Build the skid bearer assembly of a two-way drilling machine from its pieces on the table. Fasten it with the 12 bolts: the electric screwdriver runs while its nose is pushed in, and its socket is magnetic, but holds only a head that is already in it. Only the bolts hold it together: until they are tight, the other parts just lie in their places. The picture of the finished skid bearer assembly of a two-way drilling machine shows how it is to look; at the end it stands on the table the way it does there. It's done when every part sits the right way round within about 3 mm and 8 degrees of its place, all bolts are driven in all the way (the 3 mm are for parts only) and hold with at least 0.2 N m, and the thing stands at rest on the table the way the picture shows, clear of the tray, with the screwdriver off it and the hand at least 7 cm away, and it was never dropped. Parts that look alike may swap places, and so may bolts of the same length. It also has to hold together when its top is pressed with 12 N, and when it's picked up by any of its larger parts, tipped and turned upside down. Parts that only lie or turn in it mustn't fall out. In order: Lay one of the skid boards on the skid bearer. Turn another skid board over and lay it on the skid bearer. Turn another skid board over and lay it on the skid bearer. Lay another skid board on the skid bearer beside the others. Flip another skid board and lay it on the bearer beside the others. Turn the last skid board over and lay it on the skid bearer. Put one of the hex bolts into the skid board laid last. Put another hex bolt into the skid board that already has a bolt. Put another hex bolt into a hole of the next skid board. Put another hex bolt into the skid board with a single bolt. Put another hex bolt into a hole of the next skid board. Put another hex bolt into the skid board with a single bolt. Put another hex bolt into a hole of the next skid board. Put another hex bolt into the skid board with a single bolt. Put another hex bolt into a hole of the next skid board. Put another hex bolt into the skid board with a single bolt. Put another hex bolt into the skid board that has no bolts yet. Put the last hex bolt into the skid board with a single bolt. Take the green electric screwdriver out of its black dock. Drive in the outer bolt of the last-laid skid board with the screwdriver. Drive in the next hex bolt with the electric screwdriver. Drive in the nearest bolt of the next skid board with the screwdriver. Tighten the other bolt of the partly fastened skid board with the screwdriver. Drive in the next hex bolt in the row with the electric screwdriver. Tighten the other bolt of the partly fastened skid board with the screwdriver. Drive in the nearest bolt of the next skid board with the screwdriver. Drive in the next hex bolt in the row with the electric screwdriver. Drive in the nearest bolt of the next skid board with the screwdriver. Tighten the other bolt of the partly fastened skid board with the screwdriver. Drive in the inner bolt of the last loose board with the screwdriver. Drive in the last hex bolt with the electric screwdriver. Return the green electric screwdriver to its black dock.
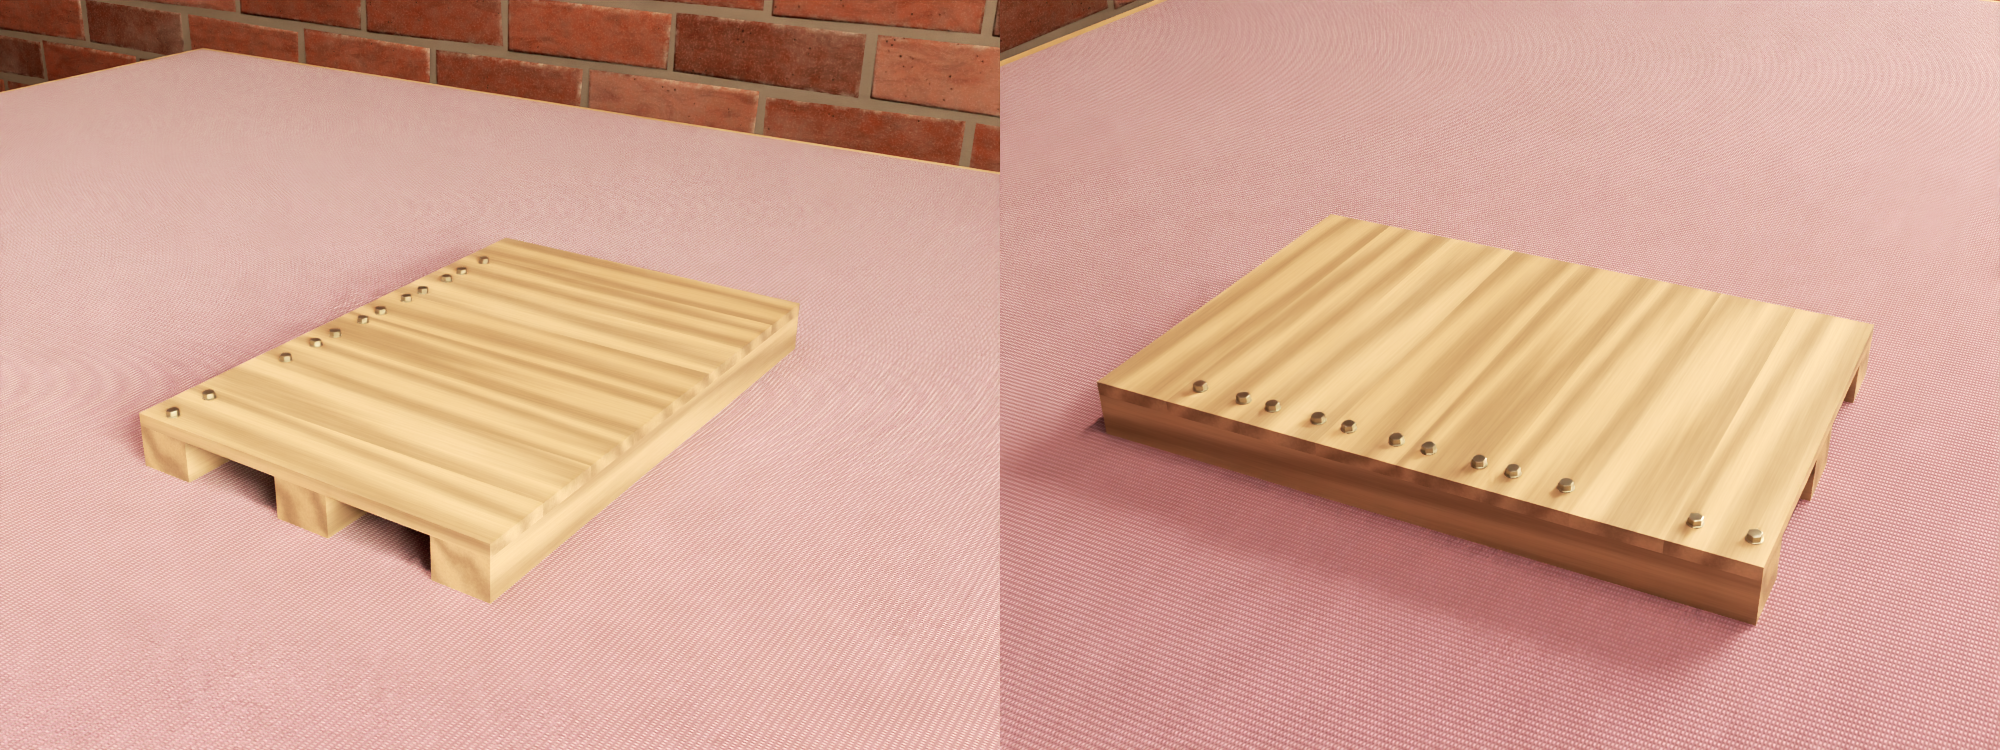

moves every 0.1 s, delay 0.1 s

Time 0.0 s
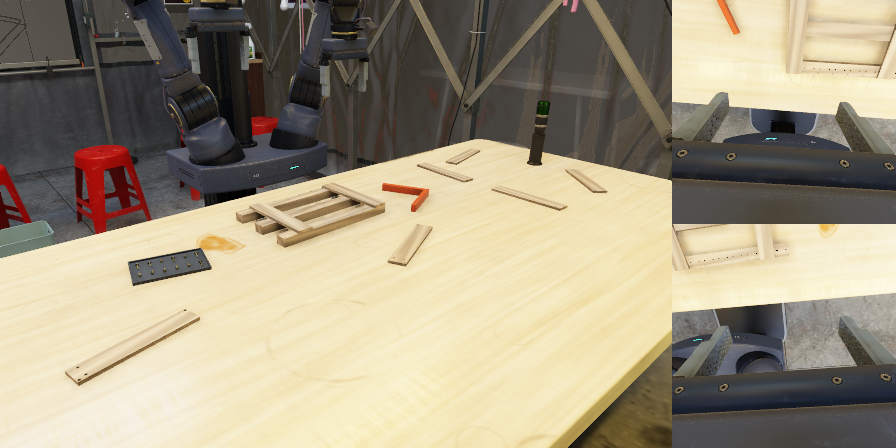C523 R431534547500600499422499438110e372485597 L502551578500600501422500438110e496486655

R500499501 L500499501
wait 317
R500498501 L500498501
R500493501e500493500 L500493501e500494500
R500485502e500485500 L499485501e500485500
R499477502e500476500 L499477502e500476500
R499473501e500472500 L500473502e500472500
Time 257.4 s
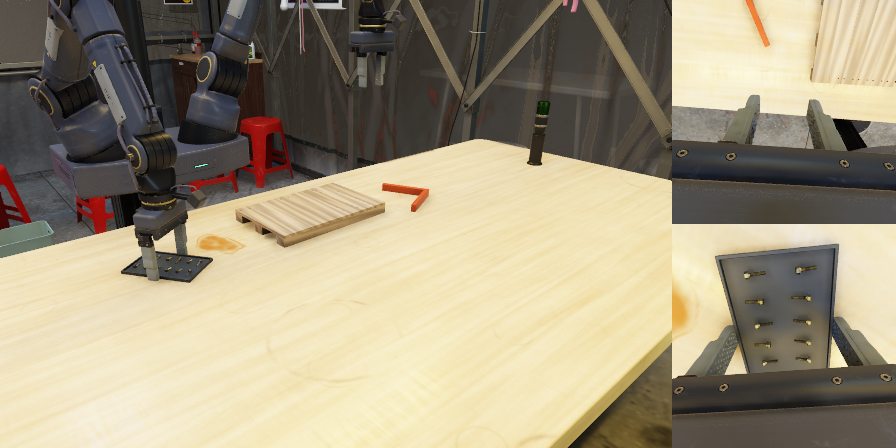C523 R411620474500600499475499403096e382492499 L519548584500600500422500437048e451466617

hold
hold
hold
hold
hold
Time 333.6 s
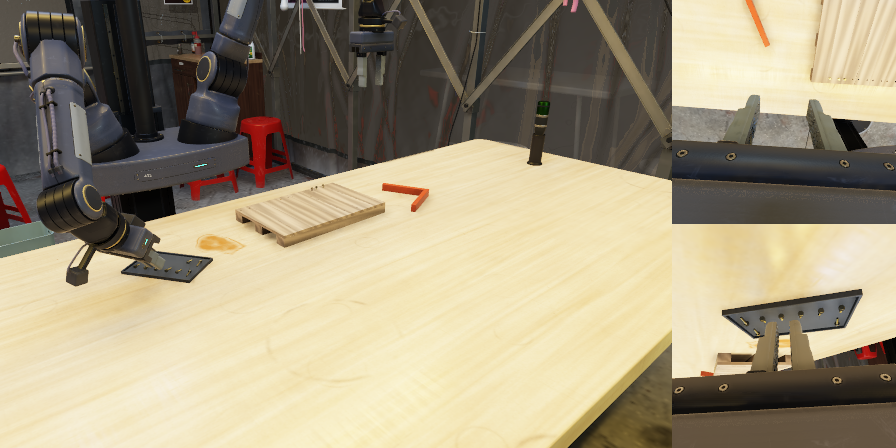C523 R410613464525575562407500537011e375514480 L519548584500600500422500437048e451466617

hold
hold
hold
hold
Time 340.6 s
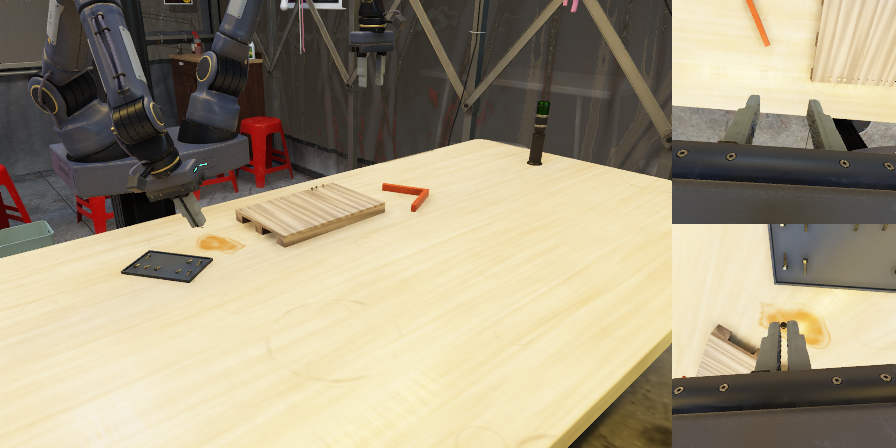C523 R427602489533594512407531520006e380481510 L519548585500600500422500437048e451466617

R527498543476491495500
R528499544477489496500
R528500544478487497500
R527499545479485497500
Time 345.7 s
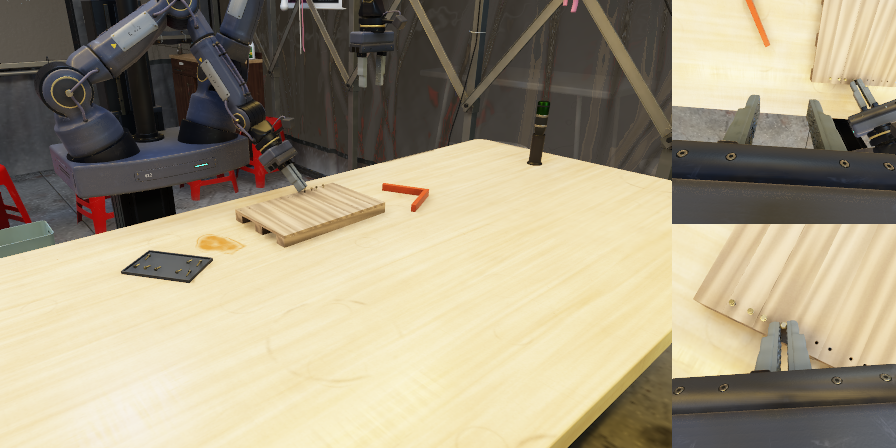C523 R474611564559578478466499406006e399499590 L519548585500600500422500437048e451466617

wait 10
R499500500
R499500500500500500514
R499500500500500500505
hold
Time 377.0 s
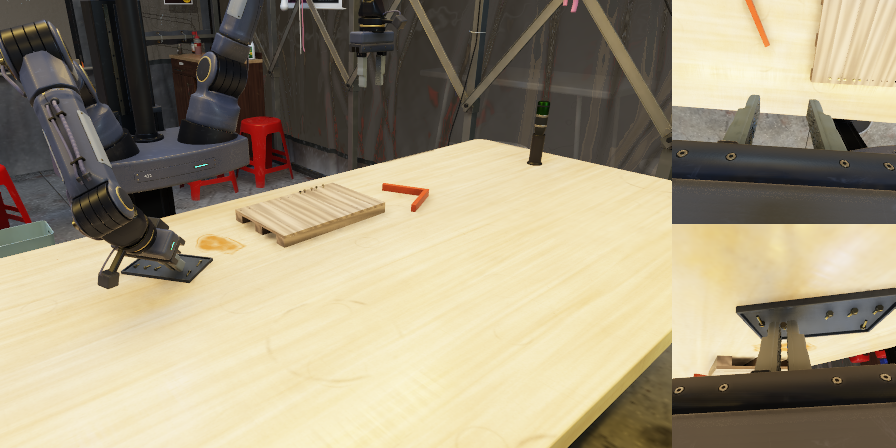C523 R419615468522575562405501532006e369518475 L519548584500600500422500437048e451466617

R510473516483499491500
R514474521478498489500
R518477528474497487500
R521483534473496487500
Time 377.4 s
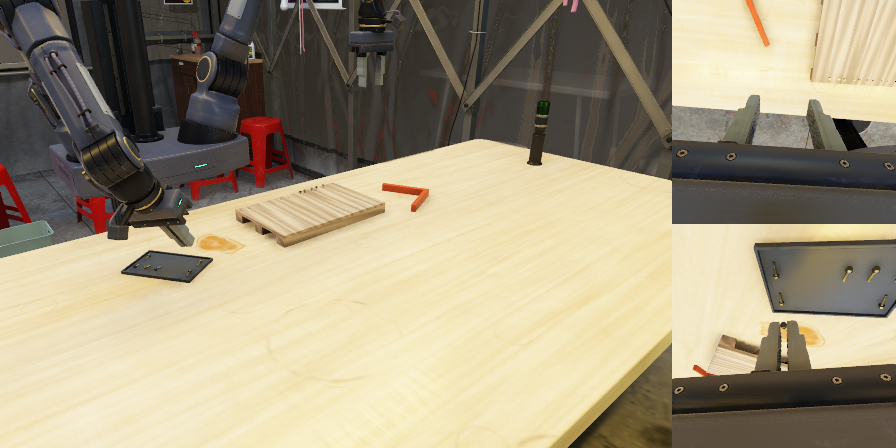C523 R424605475532586541406522527006e365499483 L519548584500600500422500437048e451466617

R522489539475494488500
R522495541476492489500
R522498542478490491500
R523499543479489492500
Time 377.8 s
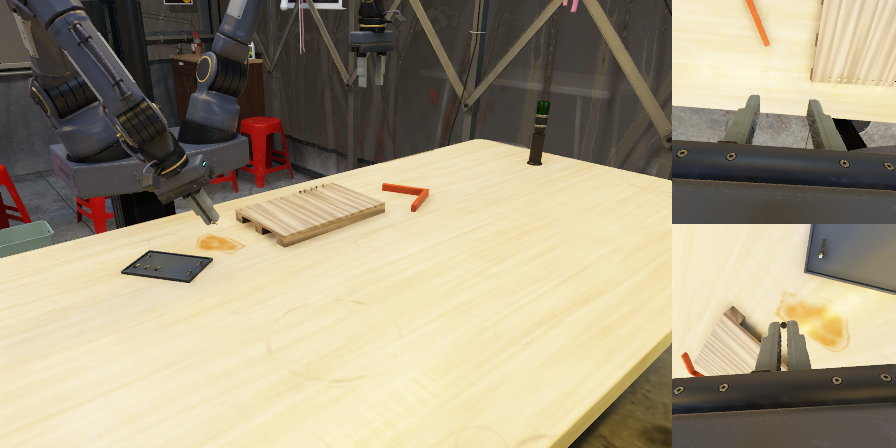C523 R433601491544589513410544506006e363485494 L519548585500600500422500437048e451466617

R523499546480488493500
R522499546481487495500
R522499545481486496500
R522499546481485497500
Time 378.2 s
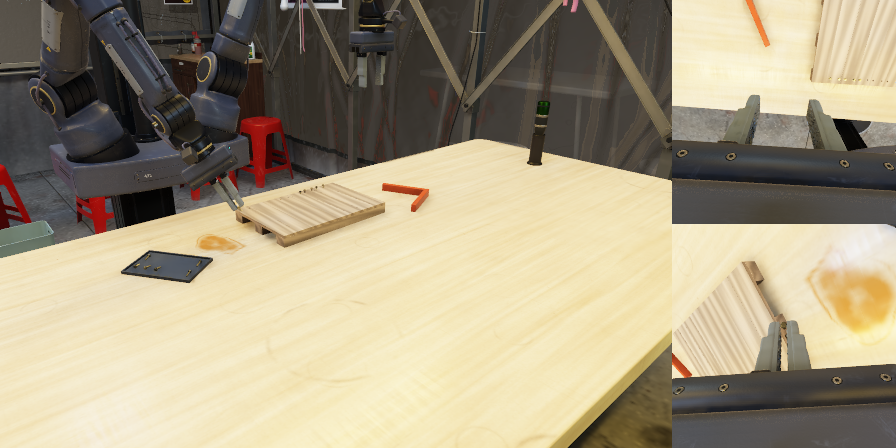C523 R444601510551586497416549476006e376481506 L519548584500600500422500437048e451466617

R521499545481484498500
R521499544481483499500
R522499545480481500500
R522499546480480501500
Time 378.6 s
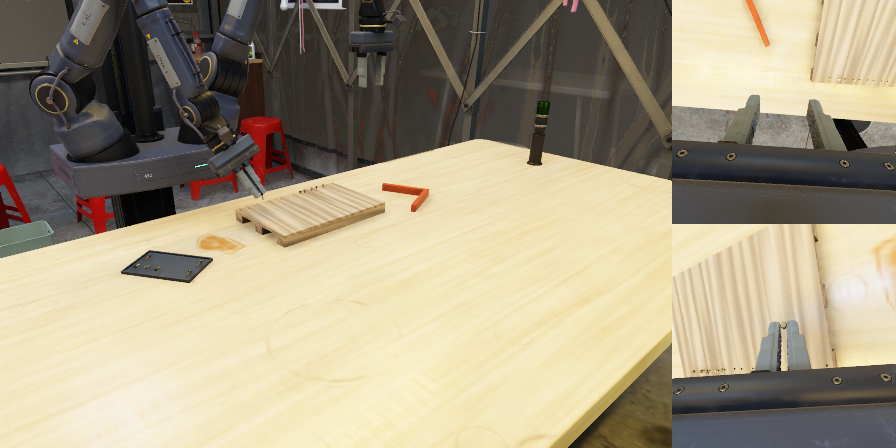C523 R453601529555582486427540445006e391480533 L519548585500600500422500437048e451466617

R521499547480479502500
R520501546480478503500
R518505541481478503500
R515510535483480502500
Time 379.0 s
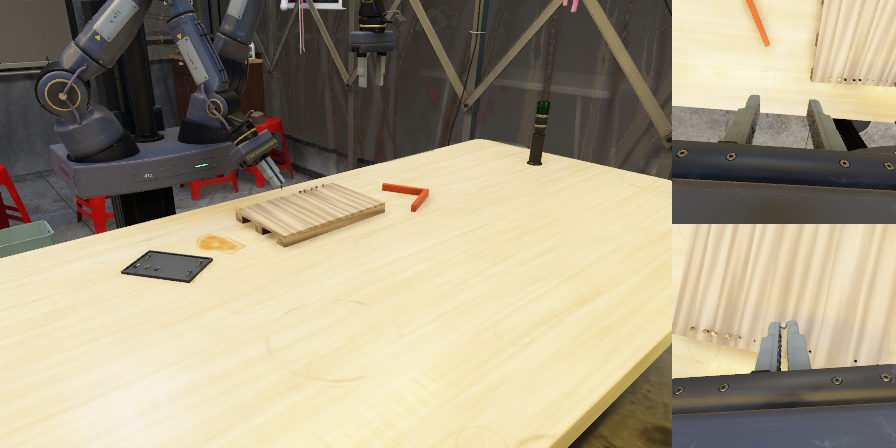C523 R463602548557580480448517416006e396484567 L519548585500600500422500437048e451466617

R511513526487485501500
R506513516491490501500
R502511508495494501500
R500507504
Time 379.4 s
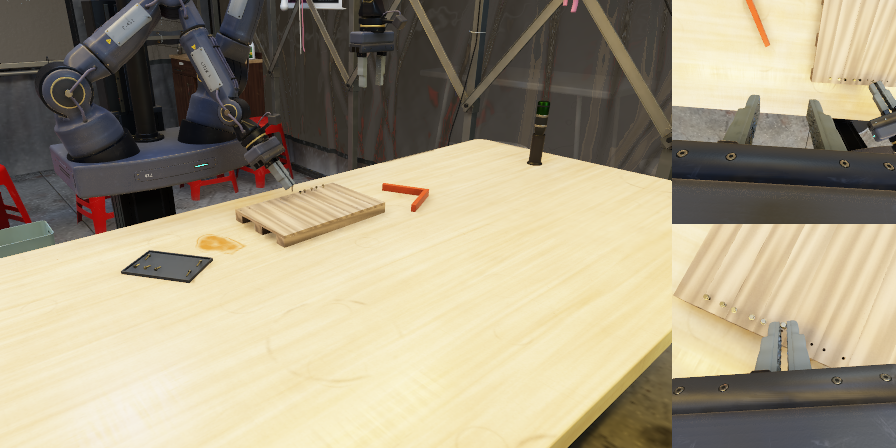C523 R467607557559578478465500406006e396493586 L519548585500600500422500437048e451466617

R499504502
hold
hold
hold
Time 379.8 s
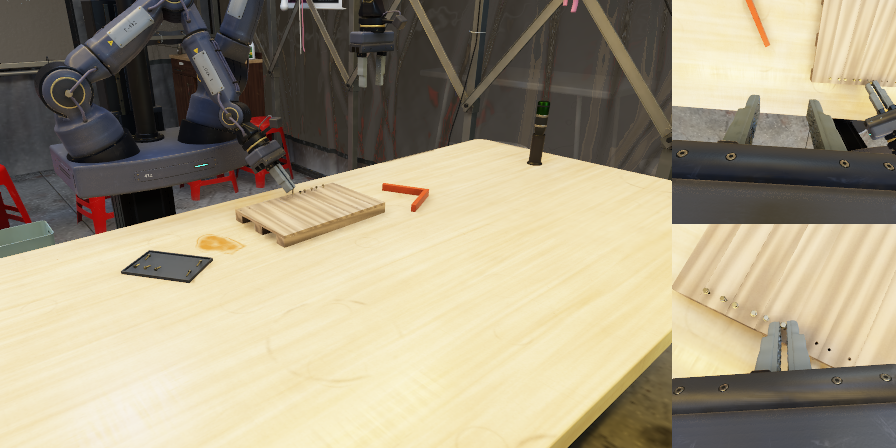C523 R467609558559578478466499406006e397495587 L519548585500600500422500437048e451466617

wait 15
R499501500500500499500
R499502499
R499502499
R499502500
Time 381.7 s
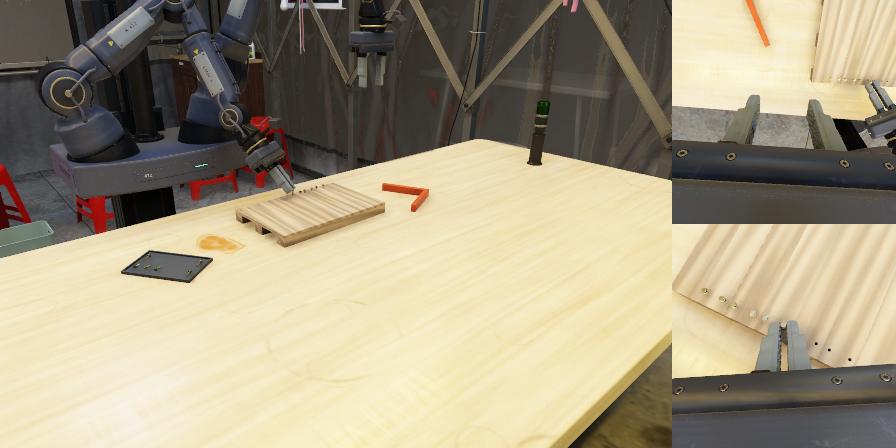C523 R467610558560577478466500406006e398496587 L519548585500600500422500437048e451466617

R499502501
R499501500
hold
R499500500
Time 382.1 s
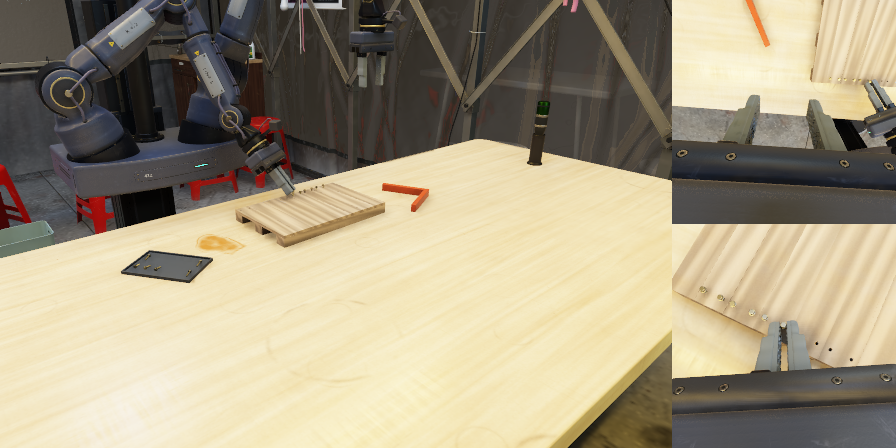C523 R467611558560577478466500406006e398496587 L519548585500600500422500437048e451466617

hold
hold
hold
hold
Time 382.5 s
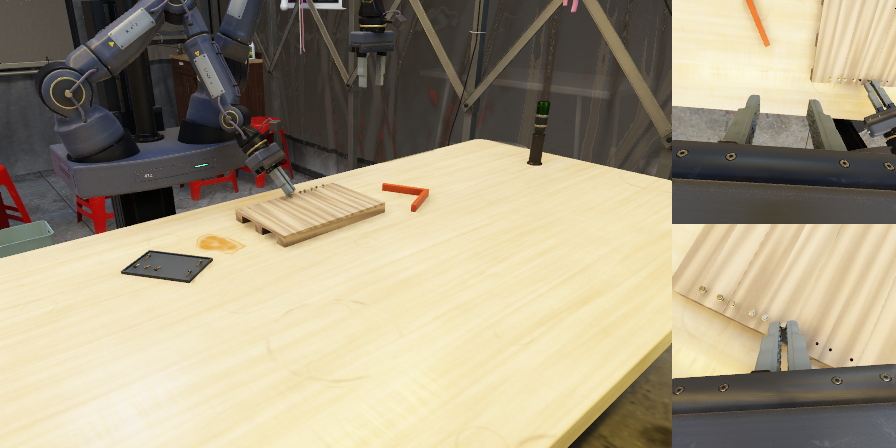C523 R467611558560577478466500406006e398496587 L519548585500600500422500437048e451466617

hold
hold
hold
hold
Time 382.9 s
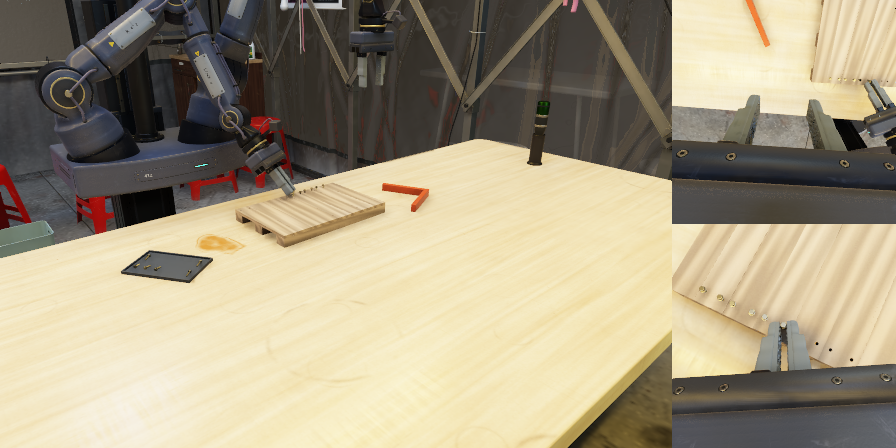C523 R467611558560577478466500406006e398497587 L519548585500600500422500437048e451466617

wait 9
R498500500500500500514
R498500500500500500506
hold
hold
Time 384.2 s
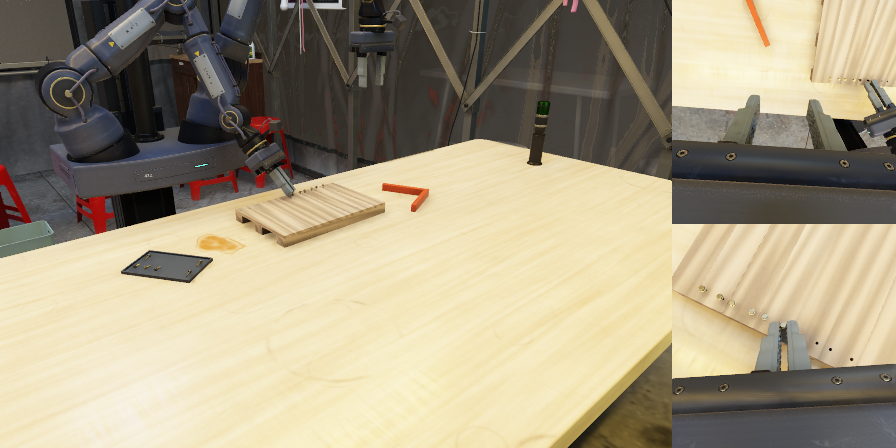C523 R467611558560577478466500406009e398497587 L519548585500600500422500437048e451466617

R499499500
hold
hold
R499498500
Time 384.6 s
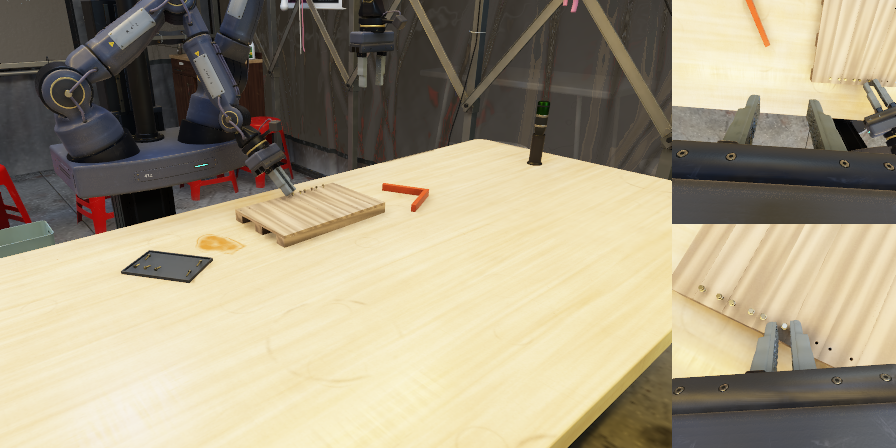C523 R467611558560577478466500406012e398497587 L519548585500600500422500437048e451466617

R499496500
R498493498502501500500
R496489495504503500500
R490486487509506501500
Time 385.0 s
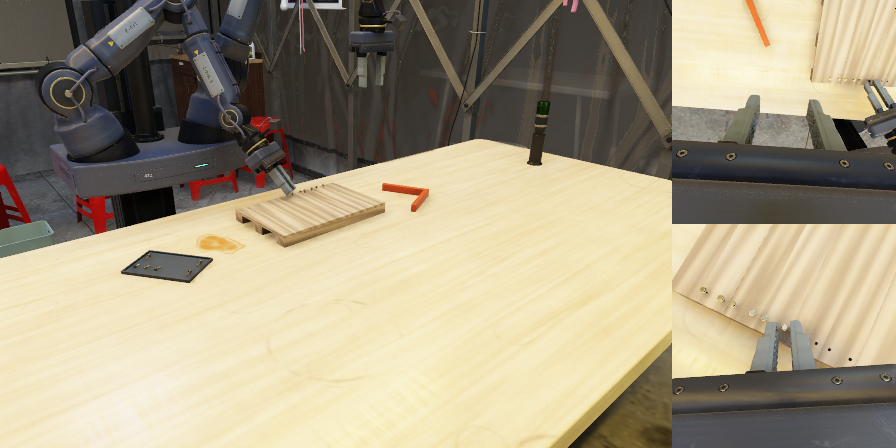C523 R467610558560577479466501406012e398495586 L519548585500600500422500437048e451466617

R484487479514509502500
R478490468519512503500
R473494461523514504500
R471497458524515504500
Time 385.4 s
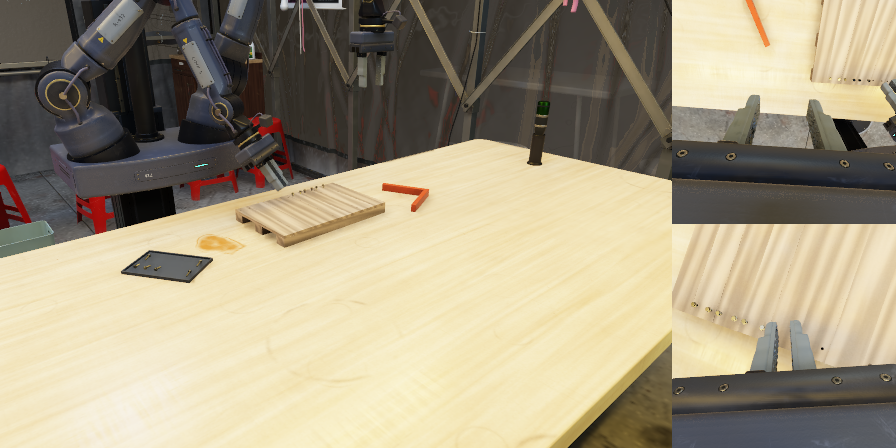C523 R461605549555582486454517413012e398485564 L519548585500600500422500437048e451466617

R470499455524515504500
R470501455522515505500
R469501454521515505500
R470500456520514506500
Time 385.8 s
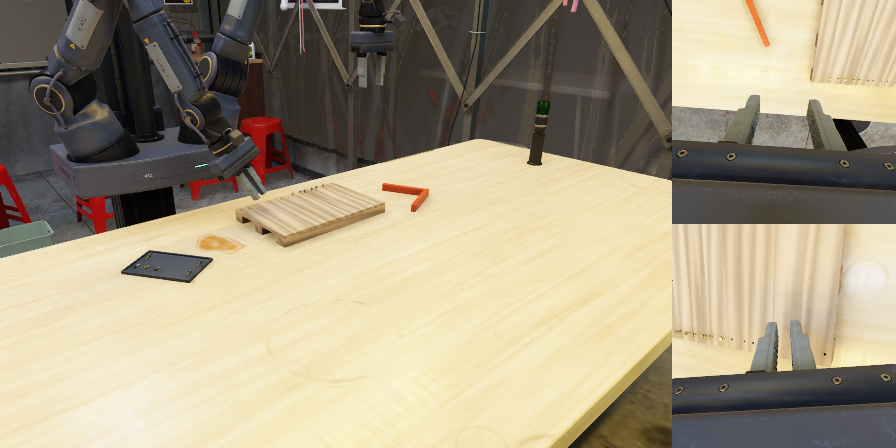C523 R449604530549587504435540435012e388482520 L519548584500600500422500437048e451466617

R469499453520514507500
R471499456518513507500
R470500455518513508500
R470500457518513509500
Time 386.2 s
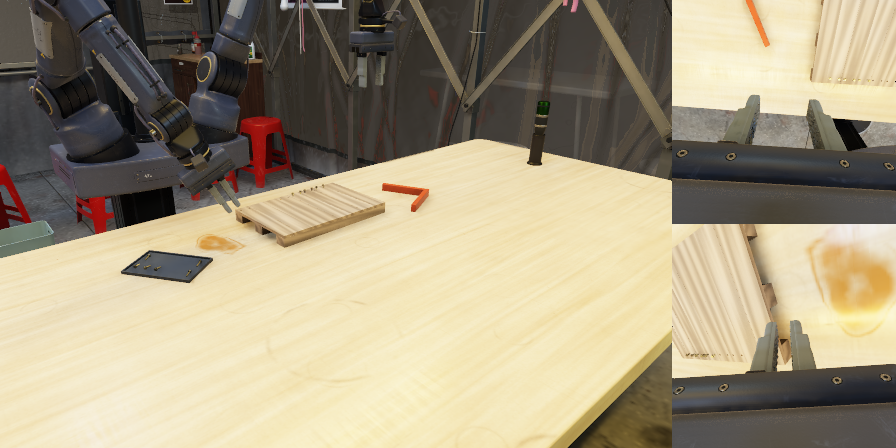C523 R437604512544588519421547462012e369486496 L519548585500600500422500437048e451466617

R469499456518514510500
R470499456518514510500
R471500456519515511500
R471501456519515513500
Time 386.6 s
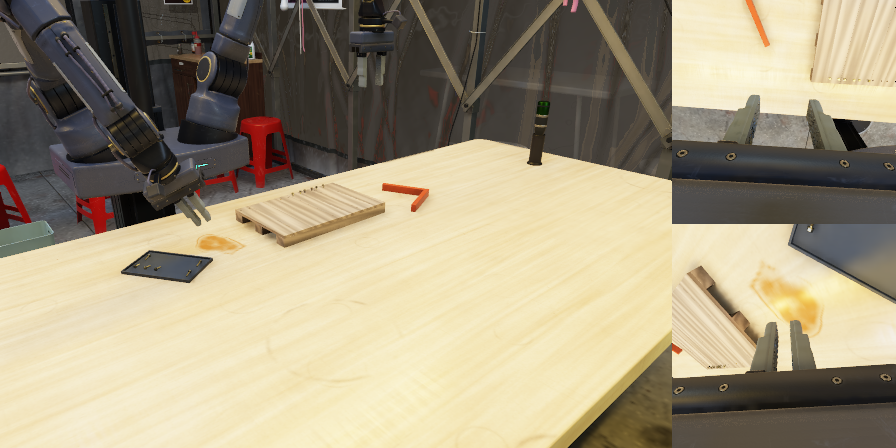C523 R424604493537587534410542491012e358490488 L519548585500600500422500437048e451466617

R471501457519515514500
R472505461519514515500
R473510463519514516500
R479514472516512514500
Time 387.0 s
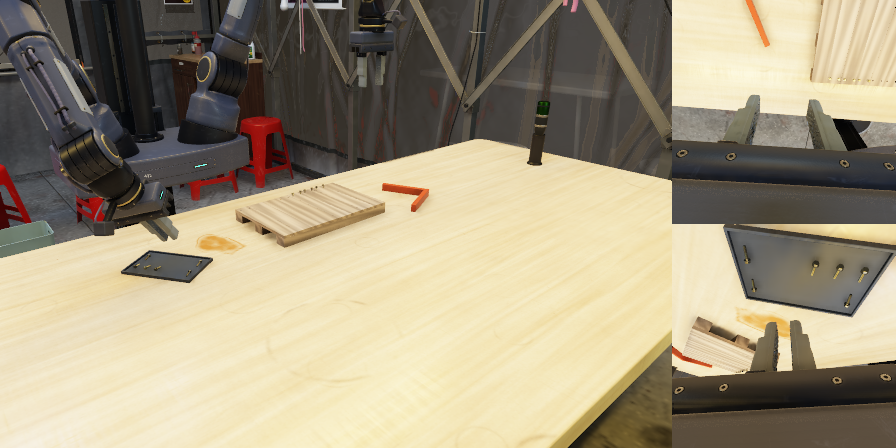C523 R412605475530581550405522520012e357498481 L519548584500600500422500437048e451466617

R485515481512510510500
R491513490508506506500
R495509496504503503500
hold
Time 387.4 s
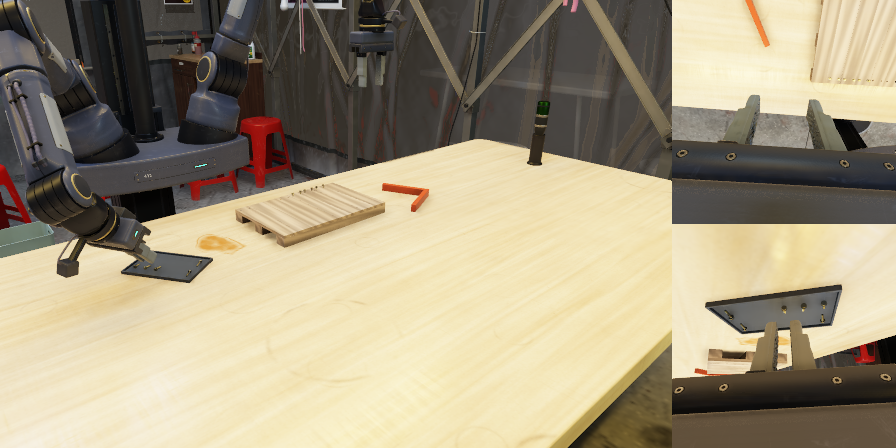C523 R405611466525575561407501537012e359511475 L519548584500600500422500437048e451466617

R499501501
hold
hold
hold
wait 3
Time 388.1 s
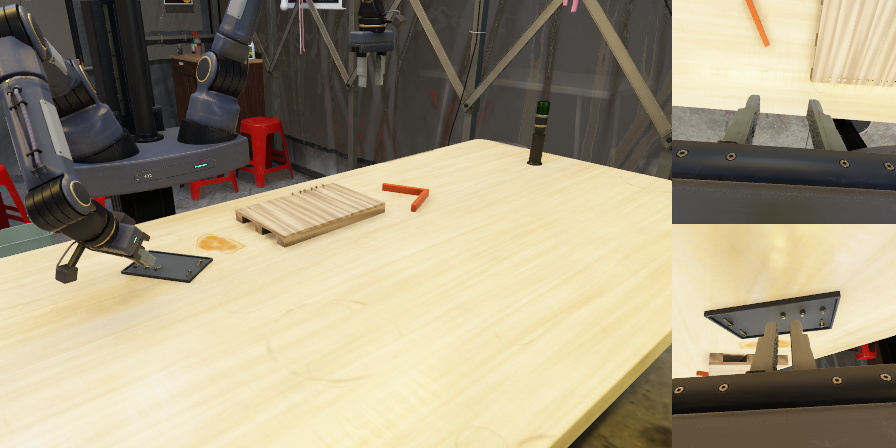C523 R405612466525575562407500537012e359512474 L519548584500600500422500437048e451466617

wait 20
R501502502
R502505505500499500500
R503509509
R504512512500499500500
R504510510500499500500
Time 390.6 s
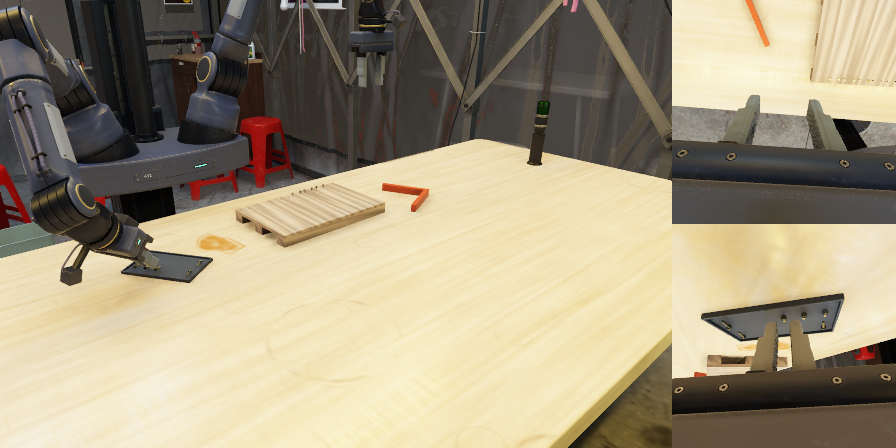C523 R406615468524574562407500537012e360513474 L519548584500600500422500437048e451466617

R503506507
hold
hold
hold
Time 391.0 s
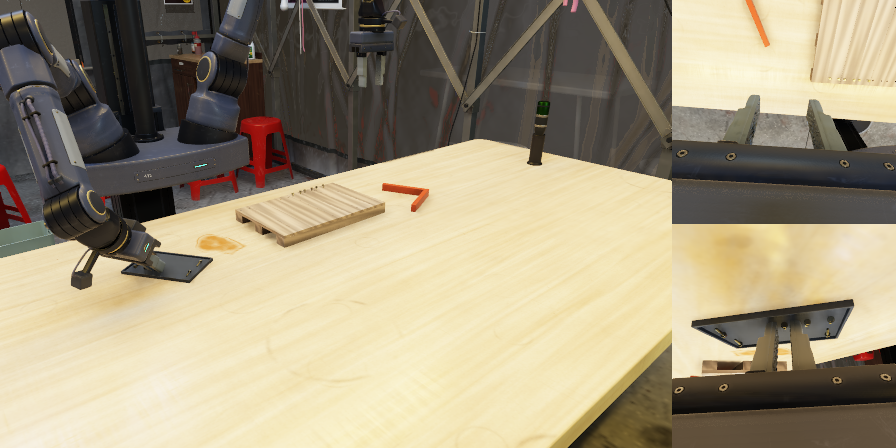C523 R407618470524574562407500536012e362514474 L519548584500600500422500437048e451466617

R499500501
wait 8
R499500501500500500488
hold
hold
hold
hold
hold
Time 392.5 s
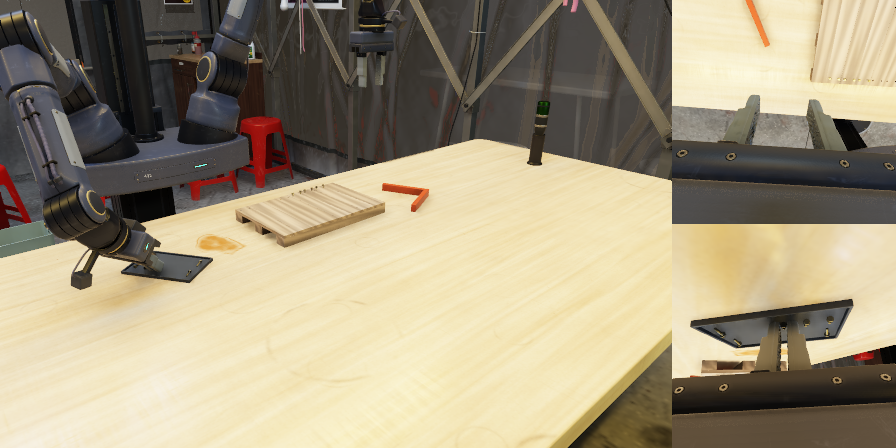C523 R407618470524574562407500536006e362514474 L519548584500600500422500437048e451466617

hold
R500498500
R500495501
R501490502498499499500
R503484505496497497500
R506476510492493493500
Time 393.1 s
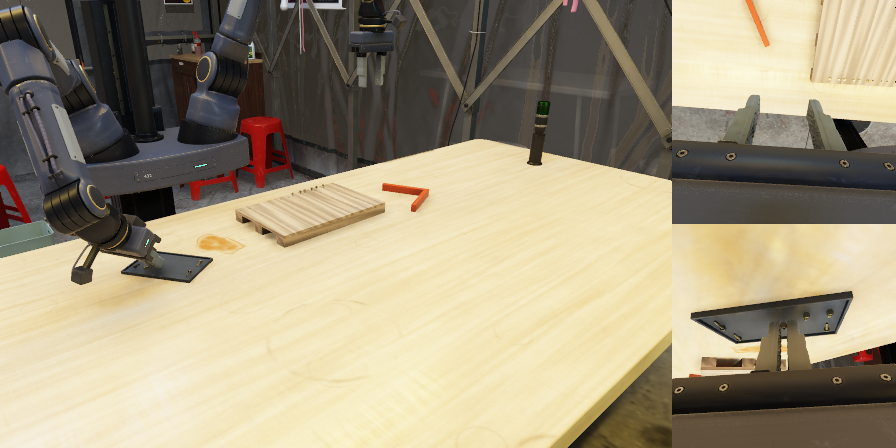C523 R408615471524575561406501535006e361512475 L519548584500600500422500437048e451466617

R510472517488490490500
R516472525484487486500
R521476532481485484500
R524485537480485485500
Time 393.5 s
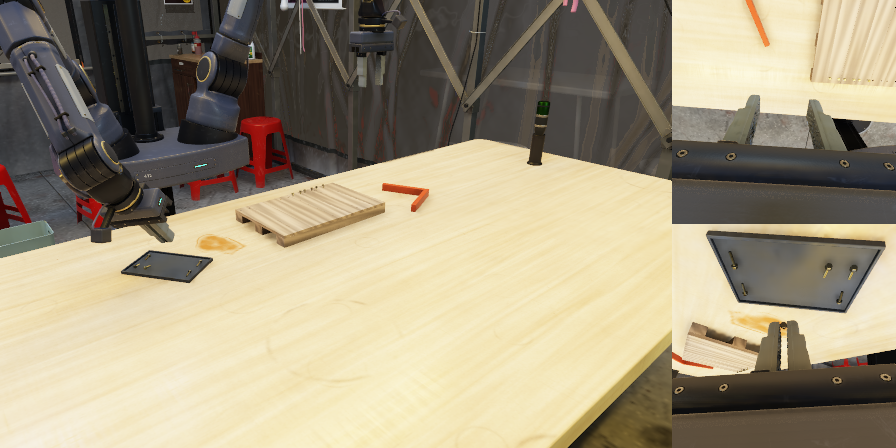C523 R413604479528582550404522518006e358498481 L519548585500600500422500437048e451466617

R527491542480484485500
R529497544481485486500
R529499544481485487500
R528500544482486489500
